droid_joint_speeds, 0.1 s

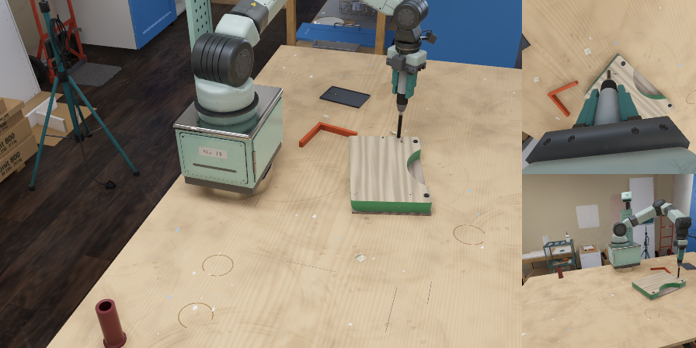R joints -80 65 -70 100 66 68 105, 402 269 957, 1 0 -100, 90 -43 1, 32. Camera 557 -1236 1749, -30 76 -58, 94 34 -5

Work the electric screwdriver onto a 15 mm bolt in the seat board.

[0.00, 0.00, 0.00, 0.00, 0.00, 0.00, 0.00, 1.00]
